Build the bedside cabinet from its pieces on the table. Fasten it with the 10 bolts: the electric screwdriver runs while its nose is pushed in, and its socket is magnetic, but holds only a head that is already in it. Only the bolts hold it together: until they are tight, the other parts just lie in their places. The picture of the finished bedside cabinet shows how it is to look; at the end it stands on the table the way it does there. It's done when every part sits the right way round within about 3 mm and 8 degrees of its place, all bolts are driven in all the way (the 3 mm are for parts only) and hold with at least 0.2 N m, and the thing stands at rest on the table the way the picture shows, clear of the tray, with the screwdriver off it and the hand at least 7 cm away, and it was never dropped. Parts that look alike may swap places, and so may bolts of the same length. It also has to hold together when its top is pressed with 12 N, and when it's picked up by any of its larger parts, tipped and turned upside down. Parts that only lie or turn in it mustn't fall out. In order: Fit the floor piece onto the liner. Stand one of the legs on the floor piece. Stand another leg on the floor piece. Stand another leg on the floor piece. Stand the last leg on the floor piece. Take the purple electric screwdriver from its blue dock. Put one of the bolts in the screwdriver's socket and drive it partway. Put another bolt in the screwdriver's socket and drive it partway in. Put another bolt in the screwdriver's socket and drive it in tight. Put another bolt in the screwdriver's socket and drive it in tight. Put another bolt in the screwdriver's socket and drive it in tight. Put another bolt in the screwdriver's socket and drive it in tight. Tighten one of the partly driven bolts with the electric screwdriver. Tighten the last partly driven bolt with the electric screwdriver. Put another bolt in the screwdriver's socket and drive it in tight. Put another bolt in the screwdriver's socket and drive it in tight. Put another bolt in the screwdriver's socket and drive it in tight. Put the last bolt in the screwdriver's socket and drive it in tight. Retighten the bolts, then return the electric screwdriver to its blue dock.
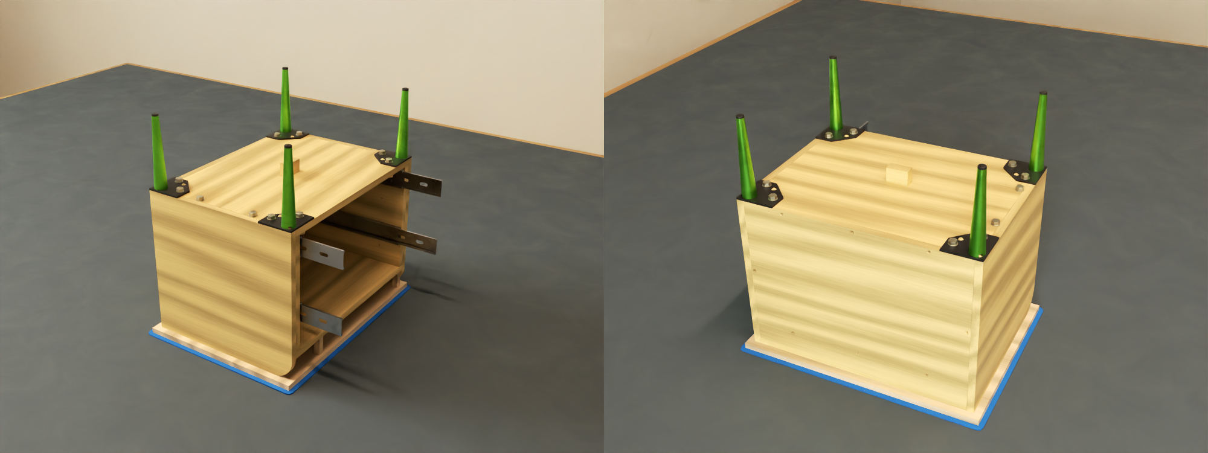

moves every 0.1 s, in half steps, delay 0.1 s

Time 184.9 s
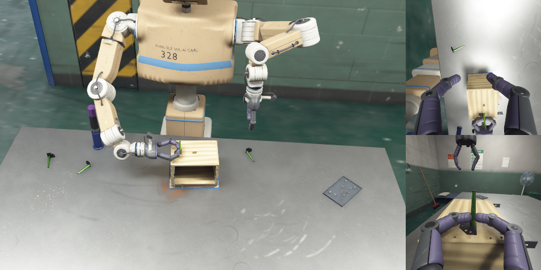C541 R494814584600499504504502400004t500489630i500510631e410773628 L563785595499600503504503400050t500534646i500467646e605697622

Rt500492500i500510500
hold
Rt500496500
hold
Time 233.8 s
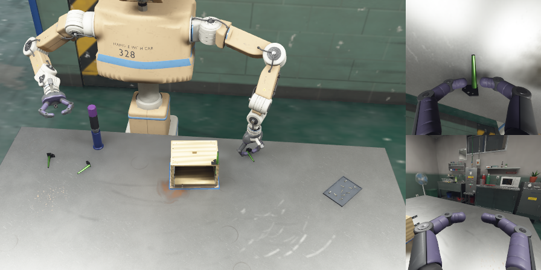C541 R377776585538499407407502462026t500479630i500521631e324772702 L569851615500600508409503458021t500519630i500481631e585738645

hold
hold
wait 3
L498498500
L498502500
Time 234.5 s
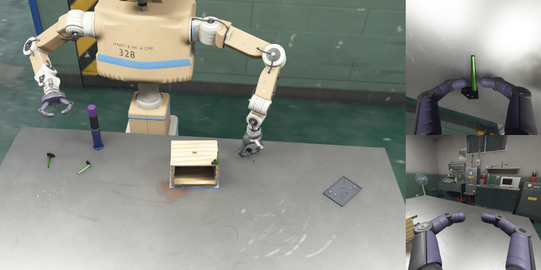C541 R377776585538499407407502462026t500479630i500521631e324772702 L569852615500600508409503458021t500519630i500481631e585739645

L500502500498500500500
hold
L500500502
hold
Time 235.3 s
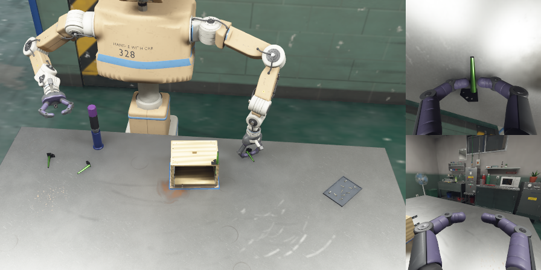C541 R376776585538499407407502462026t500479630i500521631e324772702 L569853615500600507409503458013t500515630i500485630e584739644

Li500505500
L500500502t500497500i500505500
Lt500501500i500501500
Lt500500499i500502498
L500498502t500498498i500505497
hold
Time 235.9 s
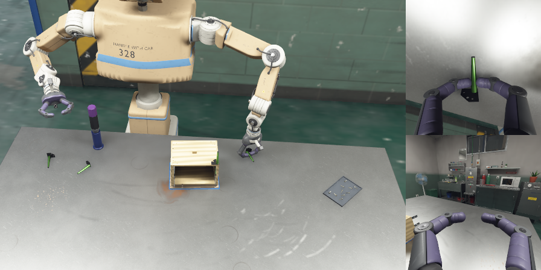C541 R376776585538499407407502462026t500479630i500521631e324772702 L569853615500600507409503458006t500513629i500490630e584739644

L500498502t500497499i500505498
hold
L500500502t500496499
hold
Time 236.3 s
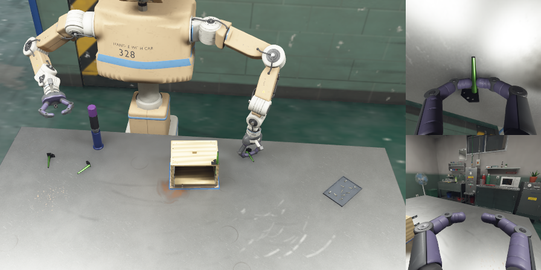C541 R376776585538499407407502462026t500479630i500521631e324772702 L569853615500600507409503458005t500512629i500491630e584739644

Lt500497499
Li500505498
L500498502
hold
L500500502
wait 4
Le506542536
hold
hold
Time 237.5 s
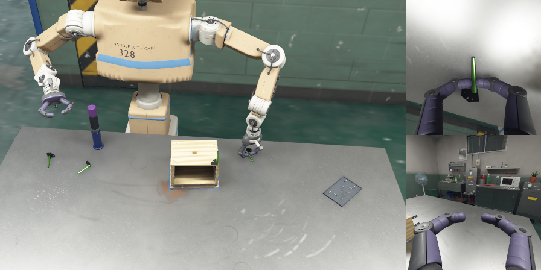C541 R376776585538499407407502462026t500479630i500521631e324772702 L568853615500600507409502458005t500512629i500491630e585741646

Lt500497499
hold
hold
hold
hold
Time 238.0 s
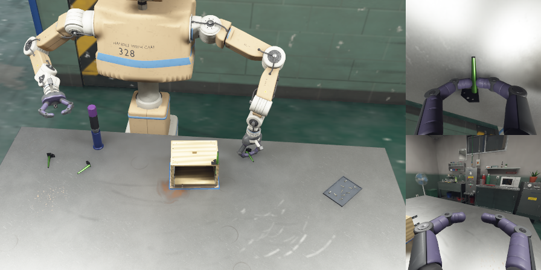C541 R376776585538499407407502462026t500479630i500521631e324771703 L568853615500600507409503458004t500512629i500491630e585744649

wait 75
Lt500496499
hold
hold
hold
L500492502
L500472502
L498450500500498504500
L496436498503490512500
L494438496503480520500
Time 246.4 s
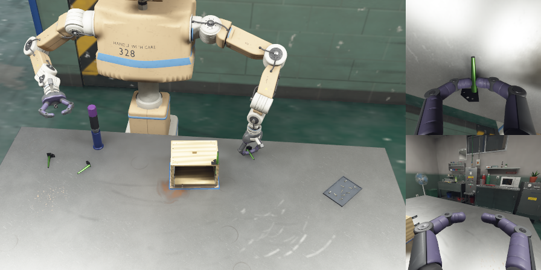C541 R377776585538499407407502462026t500479630i500521631e324771703 L569848615499600507410502457004t500512630i500491630e587742651

L494450496504472528500
L494464496506468532500
L492470494506466536500
L492472494506464536500
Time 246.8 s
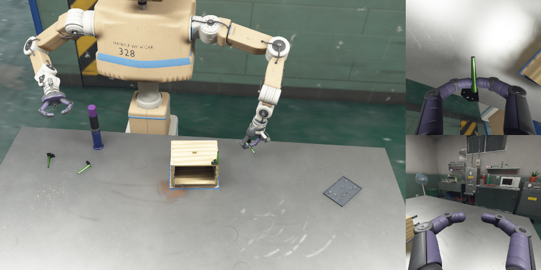C541 R377776585538499407407502462026t500479630i500521631e324771703 L567838614481598508419488442004t500512630i500491630e589737656

L492472494508464536500
L490470493512462535500
L487466491516462535500
L488466493518462535500
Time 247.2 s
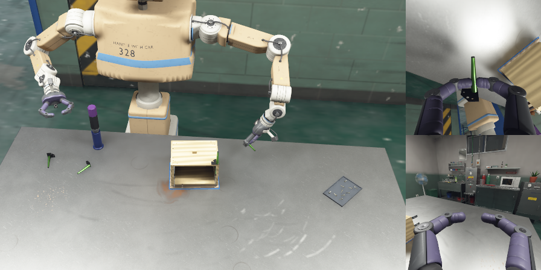C541 R377776585538499407407502462026t500479630i500521631e324771703 L565833613455589505442475423004t500512630i500491630e590737657

L488466493522460535500
L485466491524460533500
L483464489528462530500
L483462491532464530500
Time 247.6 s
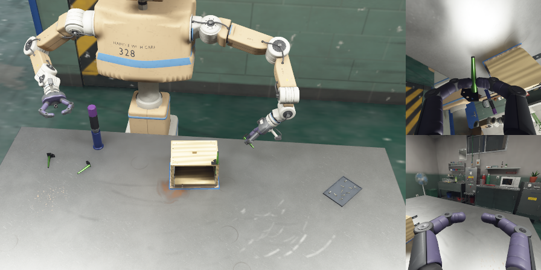C541 R377776585538499407407502462026t500479630i500521631e324771703 L562827611434575502472477407004t500511630i500491630e589738656

L483460489532466528500t500497498
L483460489536466526500
L481460491537466524500
L479460491539468524500e497500490
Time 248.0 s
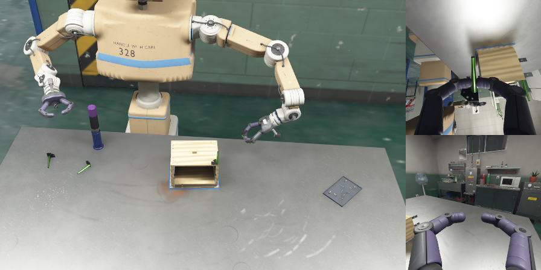C541 R377776585538499407407502462026t500479630i500521631e324771703 L559819609421561499500498400004t500511630i500491630e587740652

L480458493541470522500
L481458491543470522500e500492498
L481458491545470521500
L479458489543472520500e502494504
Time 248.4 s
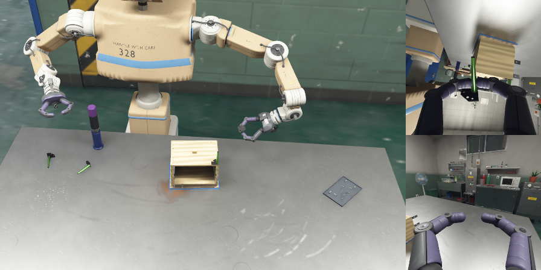C541 R377776585538499407407502462026t500479630i500521631e324772702 L555811607413549496521528406004t500511630i500491630e587740651

L477458489547474517500e505496510
L473460487547476515500
L469464484549476517500
L467468480549476515500
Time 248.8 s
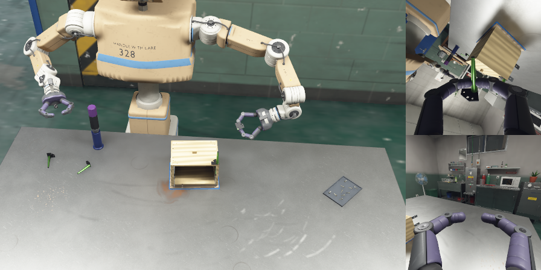C541 R377776585538499407407502462026t500479630i500521631e324772702 L550803605408539493531560426004t500511630i500491630e588739653

L463472478549476515500e500508508
L463474476549476515500
L465472478549476515500
L465474478549478515500
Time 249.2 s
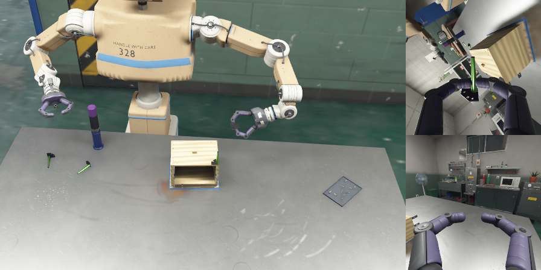C541 R377775585538499407408502462026t500479630i500521631e324771703 L543797601406532490533584457004t500511630i500491630e588741654

L465472478551478515500
L463472478551478515500
L463472480551480515500
L463472480551480517500t500496498i500506498
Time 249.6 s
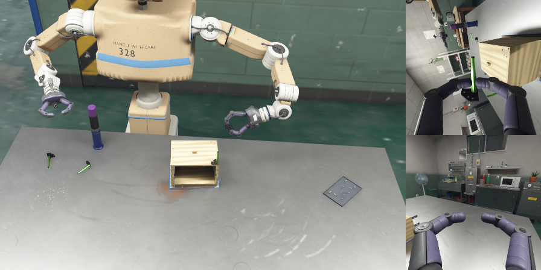C541 R377776585538499407407502462026t500479630i500521631e324771703 L535791596405527486528596495004t500511630i500491630e588745656

L467476480549480517500
L467482480551480517500
L465486480549480517500
L463492480551480517500i500506497
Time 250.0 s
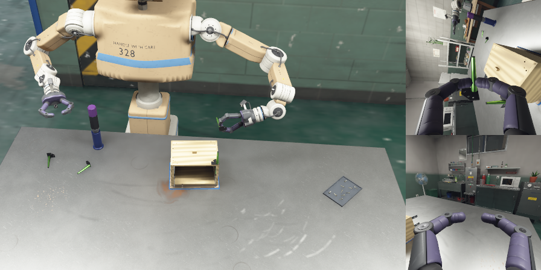C541 R377776585538499407407502462026t500479630i500521631e324771703 L528786592404522481515593532004t500511630i500491631e586751656

L465498482549480519500
L471508484551480519500
L481520489547482521500
L488532495547482521500
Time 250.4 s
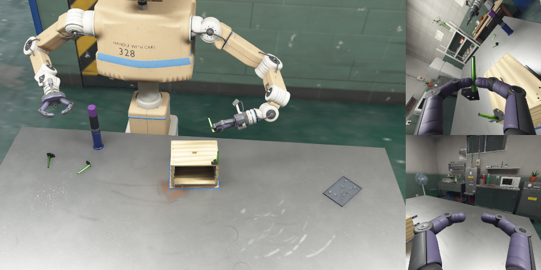C541 R376776585538499407407502462026t500479630i500521631e324771703 L521785587405517475497576564003t500511630i500491631e582760656

L494542500547480523500
L496548502547480523500
L498552502545480525500
L498552502544482528500i500506496
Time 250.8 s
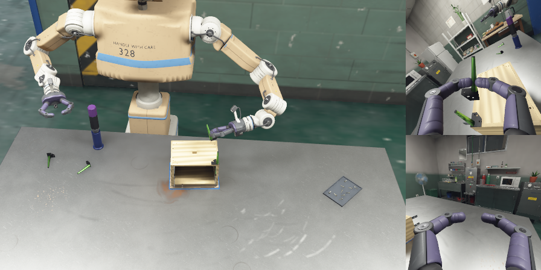C541 R377776585538499407408502462026t500479630i500521631e324771703 L519792585406512467477549584003t500511630i500491631e578768658

L500552502542482530500
L500552502538482528500
L498548502534482526500
L498538504529484520500
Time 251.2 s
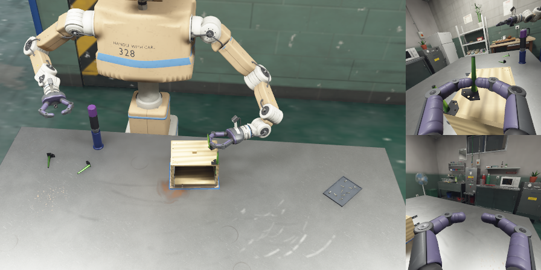C541 R376776585538499407407502462026t500479630i500521631e324771703 L520803584409504458459516590003t500511630i500491631e572776660

L500520502517492511500
L500506502
hold
hold
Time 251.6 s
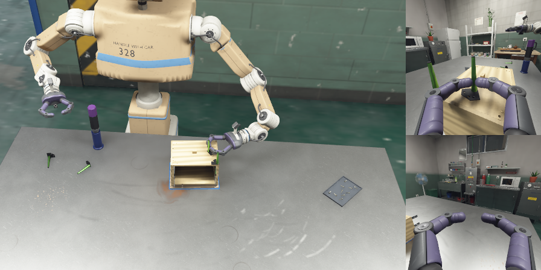C541 R376776585538499407407502462026t500479630i500521631e324771703 L520808584412501452452499588003t500511630i500491631e569779661

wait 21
Li500507496
hold
hold
hold
hold
hold
hold
hold
hold
hold
Lt500496499
hold
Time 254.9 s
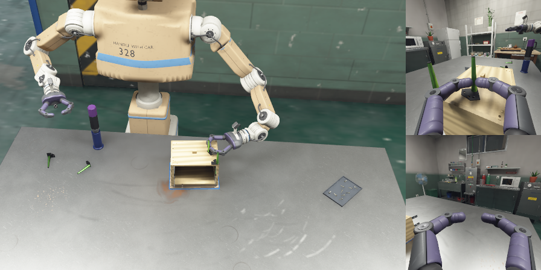C541 R376776585538499407407502462026t500479630i500521631e324771703 L520808584412501453452500588003t500511630i500491631e569779661

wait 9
Lt500496498
hold
hold
hold
L500498502
L500500502
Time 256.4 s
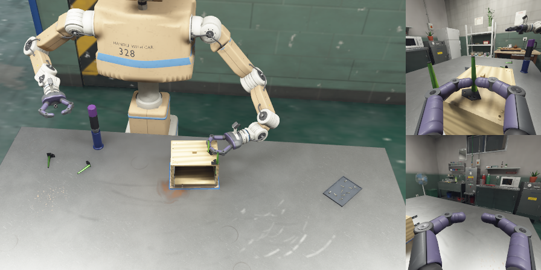C541 R376776585538499407407502462026t500479630i500521631e324771703 L520808584412501452452500588003t500511630i500491631e569779661

L500502502
L500502502
L500500502
L498500502
